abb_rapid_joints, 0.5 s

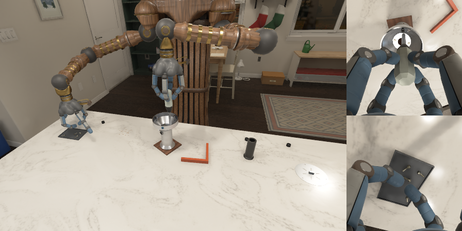R joints 80 74 -95 95 74 -86 42, 606 -580 818, 0 0 -100, 90 -43 0, 9, tips 0 -14 162, 146 0 158, 0 14 162, -146 0 157. L joints 26 90 -80 106 90 -98 -11, 630 3 1057, 5 -2 -100, 0 100 -2, 27, tips 0 23 177, 22 -2 176, -3 -24 177, -24 2 178. Torso joints 287. Base. Camera 1384 189 1434, -83 -18 -53, -19 98 -5
T_ROB_R: MoveAbsJ [79.9,74.0,-94.9,95.1,73.6,-86.4,41.7], vmax, fine, tool0;
T_ROB_R: g_MoveTo 8.7;
T_ROB_R: Set_thumb [0.0,-14.0,162.4];
T_ROB_R: Set_index [145.7,0.0,157.8];
T_ROB_R: Set_middle [-0.1,14.3,162.4];
T_ROB_R: Set_ring [-146.2,0.1,157.4];
T_ROB_L: MoveAbsJ [26.4,89.9,-80.2,105.8,89.9,-97.9,-10.8], vmax, fine, tool0;
T_ROB_L: g_MoveTo 27.0;
T_ROB_L: Set_thumb [0.0,22.5,177.2];
T_ROB_L: Set_index [21.7,-2.1,175.9];
T_ROB_L: Set_middle [-2.7,-24.1,177.4];
T_ROB_L: Set_ring [-24.5,1.8,177.6];
Set_torso [287.1];
Set_base [0.0,0.0,0.0];

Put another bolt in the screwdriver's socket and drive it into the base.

T_ROB_R: MoveAbsJ [78.8,71.2,-97.5,91.7,70.7,-83.6,41.8], vmax, fine, tool0;
T_ROB_R: g_MoveTo 8.8;
T_ROB_R: Set_thumb [0.0,-13.5,162.5];
T_ROB_R: Set_index [145.0,0.0,158.2];
T_ROB_R: Set_middle [-0.1,14.4,162.4];
T_ROB_R: Set_ring [-145.7,0.1,157.6];
T_ROB_L: MoveAbsJ [26.5,89.5,-80.7,105.9,89.6,-97.6,-10.9], vmax, fine, tool0;
T_ROB_L: g_MoveTo 11.8;
T_ROB_L: Set_thumb [0.0,1.5,165.1];
T_ROB_L: Set_index [-6.3,0.2,159.0];
T_ROB_L: Set_middle [-0.4,6.9,158.4];
T_ROB_L: Set_ring [7.1,-0.6,157.7];
Set_base [0.1,0.1,0.0];
